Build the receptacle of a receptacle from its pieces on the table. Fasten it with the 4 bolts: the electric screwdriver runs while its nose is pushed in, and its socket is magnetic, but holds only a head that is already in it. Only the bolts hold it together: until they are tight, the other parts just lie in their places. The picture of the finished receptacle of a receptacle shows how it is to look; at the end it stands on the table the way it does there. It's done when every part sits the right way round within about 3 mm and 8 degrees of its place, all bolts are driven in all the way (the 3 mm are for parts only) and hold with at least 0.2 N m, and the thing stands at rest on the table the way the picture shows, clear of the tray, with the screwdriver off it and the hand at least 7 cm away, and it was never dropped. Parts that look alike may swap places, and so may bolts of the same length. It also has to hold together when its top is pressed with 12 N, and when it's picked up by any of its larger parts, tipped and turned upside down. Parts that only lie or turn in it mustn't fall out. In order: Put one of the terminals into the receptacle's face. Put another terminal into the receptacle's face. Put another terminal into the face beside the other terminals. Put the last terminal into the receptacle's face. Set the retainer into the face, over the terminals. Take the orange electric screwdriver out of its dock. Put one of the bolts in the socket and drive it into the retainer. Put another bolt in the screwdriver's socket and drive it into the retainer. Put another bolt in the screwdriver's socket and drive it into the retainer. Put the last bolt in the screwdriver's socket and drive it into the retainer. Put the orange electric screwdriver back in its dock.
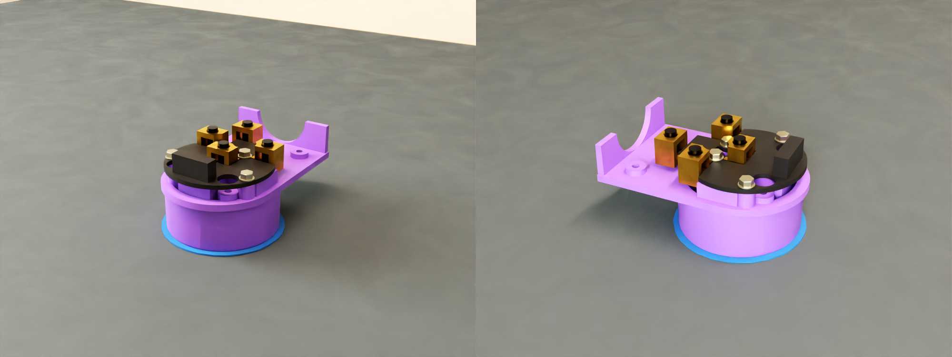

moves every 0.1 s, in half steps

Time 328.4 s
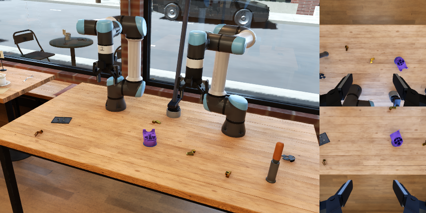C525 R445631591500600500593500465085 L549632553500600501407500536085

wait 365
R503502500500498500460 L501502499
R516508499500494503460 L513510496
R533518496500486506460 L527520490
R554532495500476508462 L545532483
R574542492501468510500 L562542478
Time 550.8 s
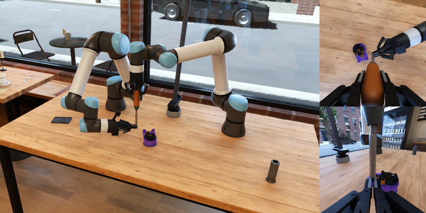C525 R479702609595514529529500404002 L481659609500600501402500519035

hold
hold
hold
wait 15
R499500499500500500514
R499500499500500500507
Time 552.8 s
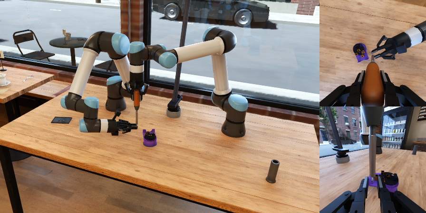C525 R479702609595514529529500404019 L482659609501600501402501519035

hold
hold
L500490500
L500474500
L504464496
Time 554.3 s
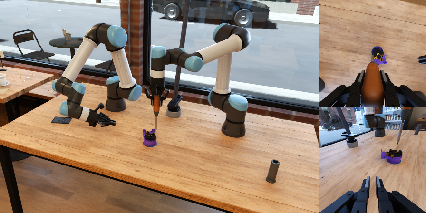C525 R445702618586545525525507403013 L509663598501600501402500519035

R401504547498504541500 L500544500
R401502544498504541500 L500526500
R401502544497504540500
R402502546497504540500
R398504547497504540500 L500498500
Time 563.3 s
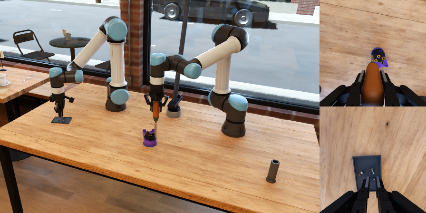C525 R358713657500600500493500400013 L509670598501600501402500519035

hold
hold
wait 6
L501498499
L500500497
L499504499
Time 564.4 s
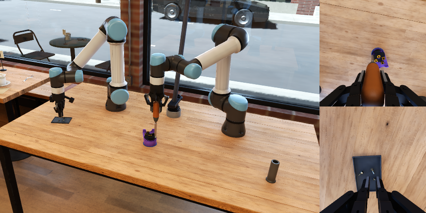C525 R358713657500600500493500400013 L509670597501600501402500519035

L500506500
L501506501
L500504500
L500506500
L500506500
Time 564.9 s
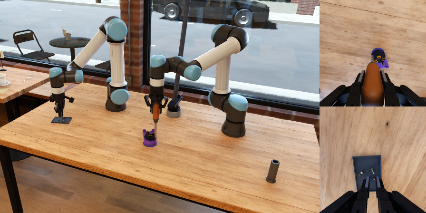C525 R358713657500600500493500400013 L509672598501600501402500519035

L500498500
hold
hold
hold
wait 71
R500500500500500500497
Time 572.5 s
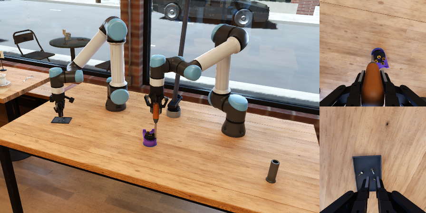C525 R358713657500600500493500400013 L509672598501600501402500519035

R500508500500494500500 L500502500
R500520497500488500500 L500506500
R500526497500486500500 L500508500
R499524499500488500500 L500510500
R500520500500492500500 L500512500
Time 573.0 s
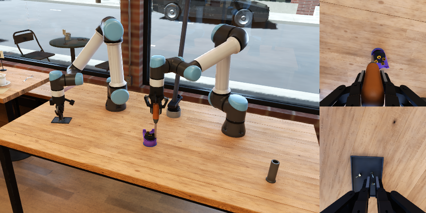C525 R357719657500600500503500400010 L509673597501600501402501519035

R500516500
R501512499
R500508500 L501508501
R500506500 L501510501
hold
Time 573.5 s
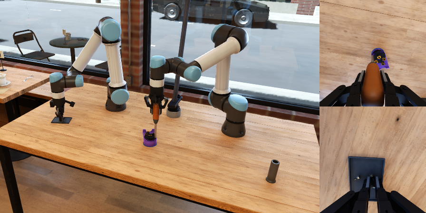C525 R357721657500600500504500400010 L509673598501600501402501519035

R500502500
R500502500500500500490
hold
L500510500
hold
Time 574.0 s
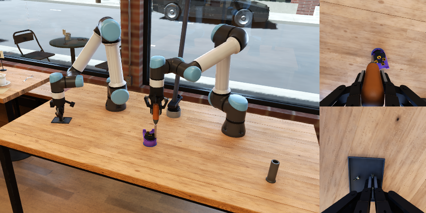C525 R357721657500600500504500400003 L509673597501600501402501519035

R499496501
R499482501
R500466500
R501456499
R500456500 L501510501
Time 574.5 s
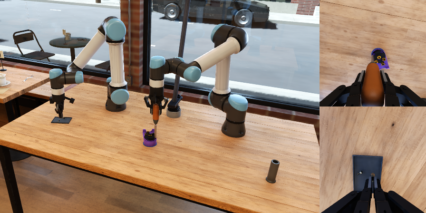C525 R358714657500600500504500400003 L509673597501600501402501519035

R499472499
hold
L501510499
hold
L501510501
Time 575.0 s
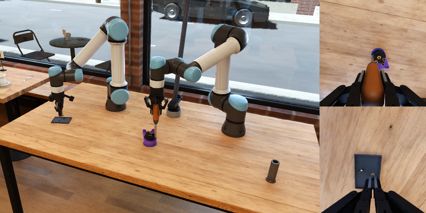C525 R357711657500600500504500400003 L509674597501600501402500519035

hold
L501510501
hold
L500510500
hold
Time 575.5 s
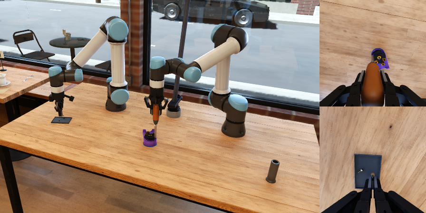C525 R357712657500600500504500400003 L509674598501600501402500519035

L501510501
hold
hold
hold
hold
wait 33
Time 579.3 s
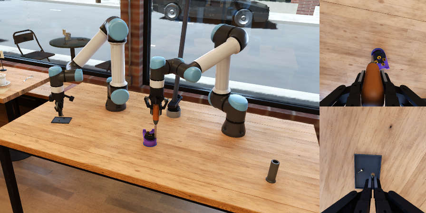C525 R357712657500600500504500400002 L509674598501600501402500519035

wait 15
R501498501
R504486499 L500498500
R510472496500500497500 L500484500
R533466485503498489500 L499468501
R561468471506496477500 L494454503
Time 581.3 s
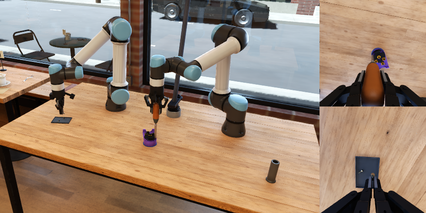C525 R361707655503600501504501400002 L509671598501600501402500519035

R582478461507496470500 L474444508
R594490456507494465500 L452442516
R598496454507494462500 L435442522
R601498454507494462500 L426446525
R601498454506496463500 L423460528
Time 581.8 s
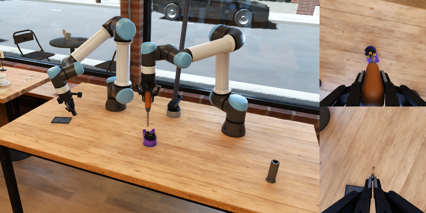C525 R386703644532594509510506401002 L495656602501600501402501519035

R601498454506496463500 L423478528
R601496454505496462500 L439492521
R598496454505496462500 L460500511
R599496456505496462500 L479500507
R598496457505496462500
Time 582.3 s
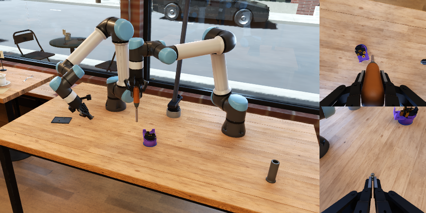C525 R411703632557580516517508402002 L481653607501600501402501519035

R598496454505498462500
R599498453505498462500
R599498453505498462500
R597496456503498463500
R598496454503498463500
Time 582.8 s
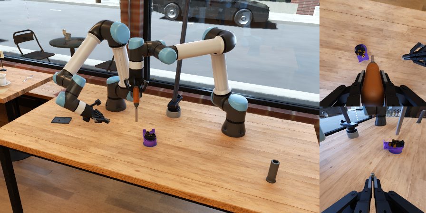C525 R440701619581554523524506403002 L481653607501600501402501519035

R595496454503500463500
R597498456503500463500
R598500457503500463500
R596504470503502469500
R589508485502502479500
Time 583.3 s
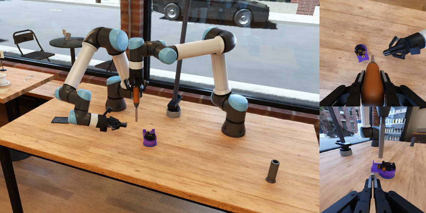C525 R467701608593526526526501404002 L481653607501600501402501519035

R572508496502502487500
R549508502
R525506503
hold
R500500500
